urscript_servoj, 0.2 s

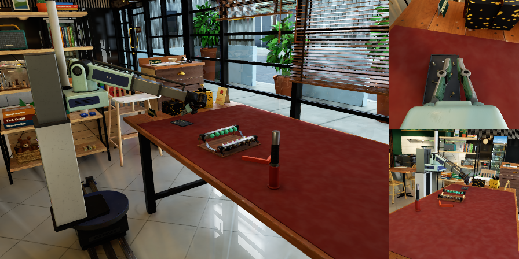R joints 28 72 145 143 47 -110 50, 650 -137 68, -14 84 -52, 98 20 6, 13. Torso joints 685. Base. Camera -262 -1909 593, 46 83 -31, 87 -50 -4
servoj([0.4835, 1.2613, 0.145, 0.143, 0.8191, -1.9132, 0.8704])
rq_move(222)
set_torso([0.685])
set_base([0.000, 0.000, 0.0000])

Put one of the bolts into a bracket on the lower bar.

servoj([0.4658, 1.2182, 0.142, 0.140, 0.8466, -1.8723, 0.8108])
